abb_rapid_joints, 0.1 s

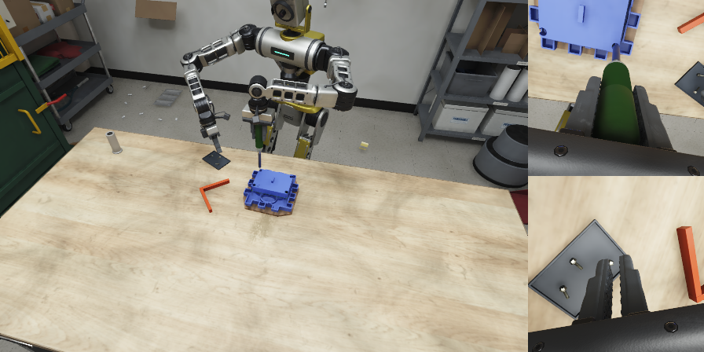R joints 69 39 -87 93 -97 59 -96, 474 -89 79, 8 39 -92, 53 76 37, 9. L joints 93 33 -86 94 -87 96 78, 465 130 247, -1 0 -100, 29 -96 -1, 30. Torso joints 418. Base. Camera 1228 693 983, -58 -41 -71, -58 82 0
T_ROB_R: MoveAbsJ [69.0,38.5,-87.4,92.6,-96.5,58.6,-95.7], vmax, fine, tool0;
T_ROB_R: g_MoveTo 9.2;
T_ROB_L: MoveAbsJ [92.9,33.4,-85.7,93.9,-86.9,96.0,78.0], vmax, fine, tool0;
T_ROB_L: g_MoveTo 30.4;
Set_torso [417.5];
Set_base [0.0,0.0,0.0];

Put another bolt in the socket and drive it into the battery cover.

T_ROB_R: MoveAbsJ [72.6,35.2,-91.1,91.4,-99.3,66.3,-102.0], vmax, fine, tool0;
T_ROB_R: g_MoveTo 9.6;
T_ROB_L: MoveAbsJ [93.1,33.4,-85.6,93.9,-86.8,96.1,78.1], vmax, fine, tool0;
T_ROB_L: g_MoveTo 0.3;
